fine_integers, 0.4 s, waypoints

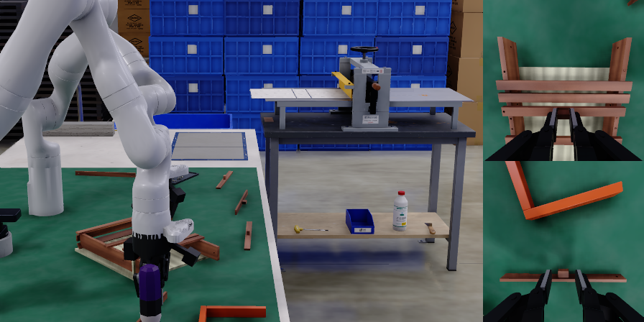R 437 -376 47, -1 0 -100, -29 -96 0, 36. L 417 -58 84, 1 0 -100, -74 -68 0, 17. Camera 585 -1731 669, 2 97 -24, 100 -2 0
43749,-37615,4737,-31064,4598,85,3589,41735,-5805,8419,-28746,12644,-107,1702

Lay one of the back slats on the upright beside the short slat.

43015,-37412,3217,-31060,4606,40,3589,41676,-5745,7747,-28751,12647,-126,1198
